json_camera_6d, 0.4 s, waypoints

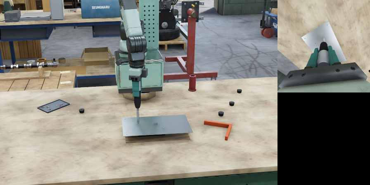R -7 -1 1699, 1 92 38, 25 -37 89, 31. Camera 838, -2 -93 -38
{"arm": {"position": [-0.007, -0.001, 1.699], "rotation": [-0.969, -0.081, 0.234, 0.247, -0.373, 0.894], "gripper": 0.031}}

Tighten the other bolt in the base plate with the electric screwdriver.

{"arm": {"position": [-0.007, -0.001, 1.700], "rotation": [-0.969, -0.081, 0.233, 0.247, -0.371, 0.895], "gripper": 0.021}}
